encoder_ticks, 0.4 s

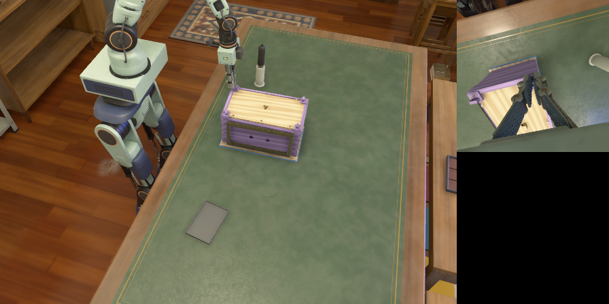R joints -25 25 2 131 -6 21 29, 367 164 951, 7 1 -100, -5 100 1, 6. Torso joints 447. Base. Camera 738 -1001 2000, -20 60 -77, 95 31 -1
1762,2329,2070,3538,1983,2286,2383,6,447,0,0,2048

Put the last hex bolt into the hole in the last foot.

1769,2332,2072,3536,1985,2289,2377,0,447,0,0,2048
